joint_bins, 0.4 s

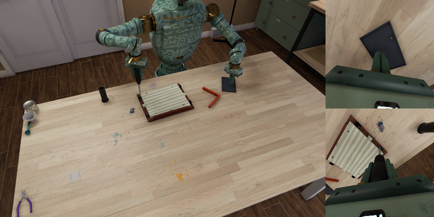R joints 115 74 -86 108 -129 128 20, 467 -398 208, 0 0 -100, -51 -86 0, 33. L joints 59 34 -42 102 106 -142 -150, 541 227 40, 8 3 -100, -93 -36 -9, 2. Torso joints 212. Base. Camera 1466 -570 1030, -64 20 -74, 32 95 -1

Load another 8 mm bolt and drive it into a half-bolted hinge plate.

128 128 128 128 128 128 128 0 121 113 107 175 61 133 221 0 128 128 128 128
